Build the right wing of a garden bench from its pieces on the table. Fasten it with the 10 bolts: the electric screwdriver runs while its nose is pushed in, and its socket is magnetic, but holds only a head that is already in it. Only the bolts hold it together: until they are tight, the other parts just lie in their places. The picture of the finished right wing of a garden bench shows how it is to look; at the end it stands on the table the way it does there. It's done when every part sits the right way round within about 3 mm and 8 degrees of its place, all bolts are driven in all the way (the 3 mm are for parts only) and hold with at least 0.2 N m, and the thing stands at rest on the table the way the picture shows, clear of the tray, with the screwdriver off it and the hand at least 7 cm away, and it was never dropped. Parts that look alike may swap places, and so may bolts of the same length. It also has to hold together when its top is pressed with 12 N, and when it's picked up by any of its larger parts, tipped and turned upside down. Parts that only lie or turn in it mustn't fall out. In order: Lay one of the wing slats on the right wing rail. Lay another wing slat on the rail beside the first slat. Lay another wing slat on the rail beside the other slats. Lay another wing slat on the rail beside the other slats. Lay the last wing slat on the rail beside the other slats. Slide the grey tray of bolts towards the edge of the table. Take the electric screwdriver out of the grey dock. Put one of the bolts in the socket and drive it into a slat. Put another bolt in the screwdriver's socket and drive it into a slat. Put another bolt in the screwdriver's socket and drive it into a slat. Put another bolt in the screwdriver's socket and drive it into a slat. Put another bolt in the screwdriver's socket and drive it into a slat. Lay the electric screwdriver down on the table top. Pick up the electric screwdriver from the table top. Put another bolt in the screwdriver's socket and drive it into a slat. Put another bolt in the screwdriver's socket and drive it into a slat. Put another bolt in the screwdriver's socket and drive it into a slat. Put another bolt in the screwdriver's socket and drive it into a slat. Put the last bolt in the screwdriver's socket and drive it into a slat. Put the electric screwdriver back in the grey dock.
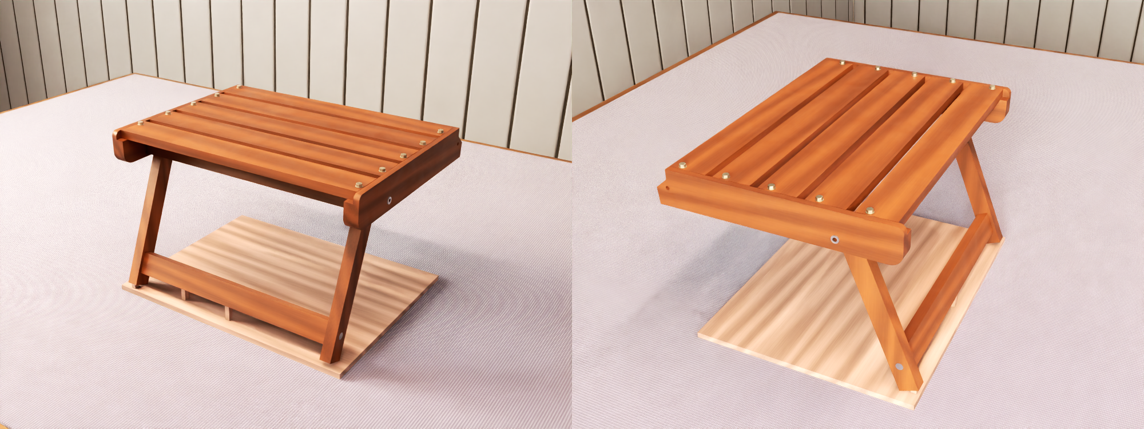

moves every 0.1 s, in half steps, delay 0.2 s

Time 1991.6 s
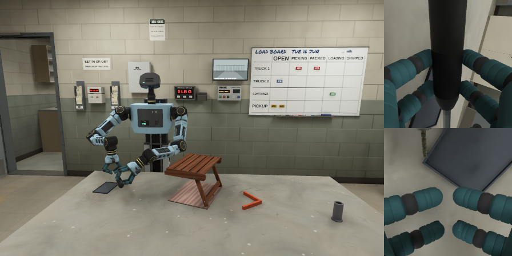C510 R369638600502600498411501455007t519488608i519512609m481511609r481489609e318592659 L396632560426556461447417481021t519519630i519481630m481481630r481519630e477606647

R473412518474492478500r500506496 L597440546462516498500
R472400510470492476500t500498502i500503503m500503503r500498503 L597440551462518496500
R472394505468492474500 L596440553462518496500
R471392503467492473500e436430566 L598440552460516497500
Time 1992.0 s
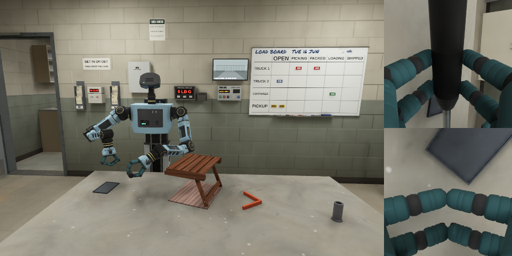C510 R365625603514598484413504451000t519492606i519506606m481506606r481493606e307586669 L412622567424549457445416503021t519519630i519481630m481481630r481519630e493609655

R469392504465490473500r500498501 L598440552460516497500m500536478
R469390504465490473500 L598440552459514495500e594478558
R469390504465492473500 L597438551459514495500
R471390503465492473500 L595438551459512495500
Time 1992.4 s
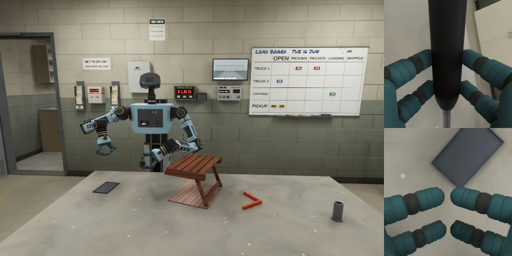C510 R359607604530589466416507445004t519490609i519510609m481510609r481490609e296572681 L429612576421540453444421527021t519519630i519481630m481481630r481519630e509608666

R476392504465490473500e487282588 L595438551459512495500
R477390501463490474500 L595438551458512494500
R471390497461494475500 L597440551458510494500
R464390496460498476500 L596442549458508494500
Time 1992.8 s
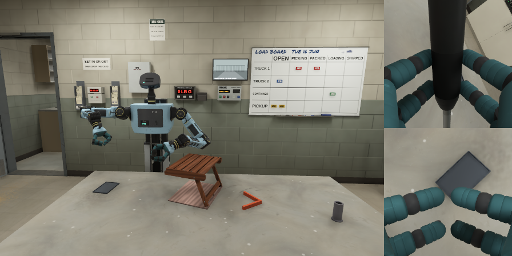C510 R356588604545575452421508439005t519489609i519510609m481510609r481490609e292540696 L445601584419531450444432548021t519519630i519481630m481481630r481519630e523602678

R462390498460498476500 L594440549458508494500e512492580
R465392499461496475500 L594440548458506494500
R470394500461496475500 L596440549458506492500
R473408498465496478500 L597440546458504492500
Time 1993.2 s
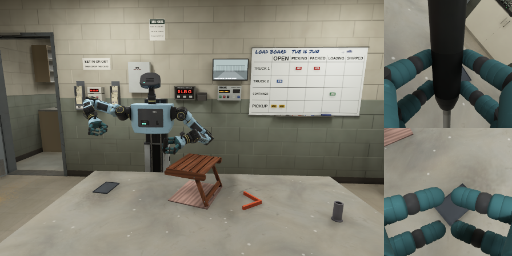C510 R350570604555556438423504436005t519489609i519510609m481510609r481490609e295532710 L461591593418522447444449565021t519519630i519481630m481481630r481519630e526600693

R478422498471496482500 L597440546458504492500
R485444500479498487500e498534516 L598438548458504494500
R490462502485498491500 L597438551458502492500
R494478502 L597440551459502491500
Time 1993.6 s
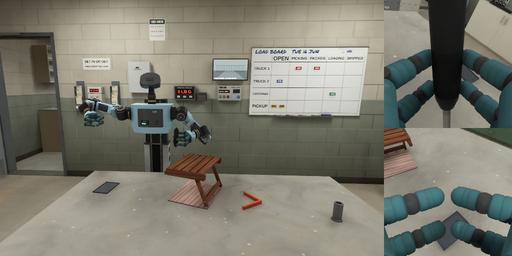C510 R346556603562538431425501434005t519489609i519510609m481510609r481490609e296538716 L478580601418513445444469577021t519519630i519481630m481481630r481519630e523602702

L594446549460500493500
L583458543465500493500
L569474536470500495500
L548494526479500496500
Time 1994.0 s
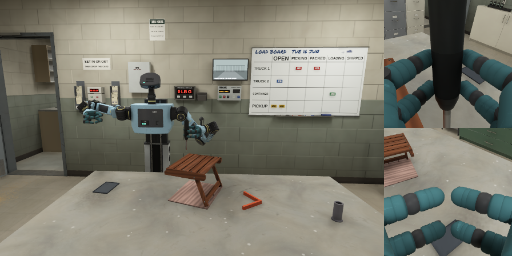C510 R346553603563534430425501433005t519489609i519510609m481510609r481490609e295540716 L494571609418505443443491582021t519519630i519482630m481481630r481519630e519604705

L530510516487500499500
L516516508i500534481
L509516505
hold
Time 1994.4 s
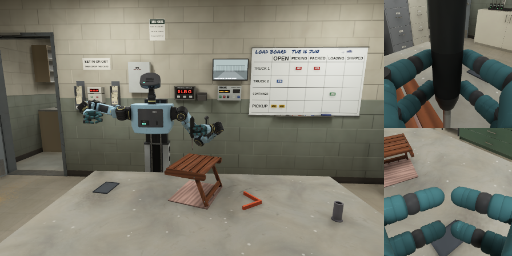C510 R346553603563534430425501433005t519489609i519510609m481510609r481490609e295540716 L500571612418500443443500582021t519519630i519482630m481481630r481519630e516606705

hold
hold
hold
hold
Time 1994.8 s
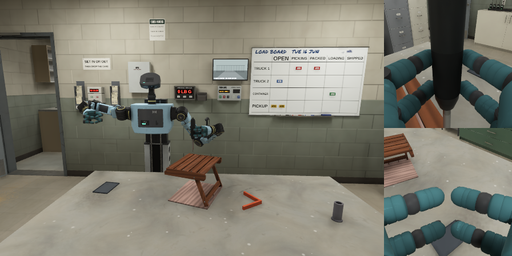C510 R346553603563534430425501433005t519489609i519510609m481510609r481490609e295540716 L500573612418500443443500582021t519519630i519482630m481481630r481519630e516606705

hold
hold
hold
hold
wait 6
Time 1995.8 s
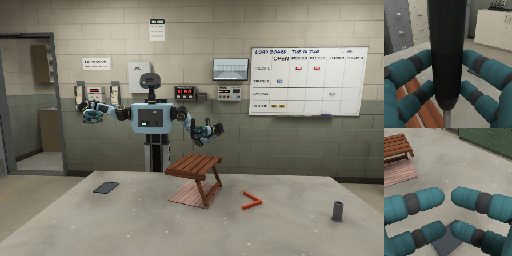C510 R346553603563534430425501433005t519489609i519510609m481510609r481490609e295540716 L500573612418500443443500582021t519519630i519482630m481481630r481519630e516606705

hold
hold
hold
hold
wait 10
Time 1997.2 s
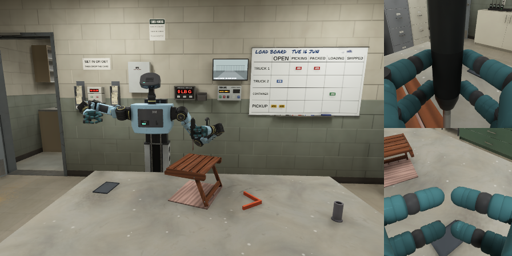C510 R346553603563534430425501433005t519489609i519510609m481510609r481490609e295540716 L500573612418500443443500582021t519519630i519482630m481481630r481519630e516606705

hold
hold
hold
hold
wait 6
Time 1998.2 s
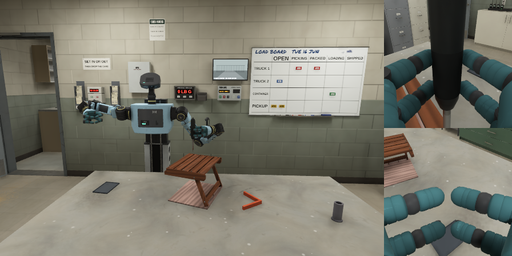C510 R346553603563534430425501433005t519489609i519510609m481510609r481490609e295540716 L500573612418500443443500582021t519519630i519482630m481481630r481519630e516606705

hold
hold
hold
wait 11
L499500498
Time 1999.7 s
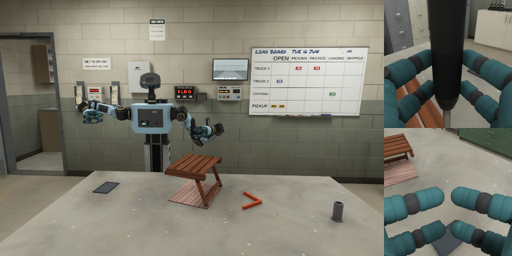C510 R346553603563534430425501433005t519489609i519510609m481510609r481490609e295540716 L500573612418500443443500582021t519519630i519482630m481481630r481519630e516606705

L498502496
L496504491
L494504485
L495504483
L495502483
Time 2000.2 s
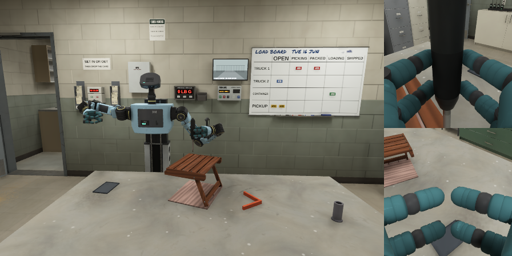C510 R346553603563534430425501433005t519489609i519510609m481510609r481490609e295540716 L500573611418500443443500582021t519519630i519482630m481481630r481519630e516607704

L496504486
L496504491
L498506496
L500506500
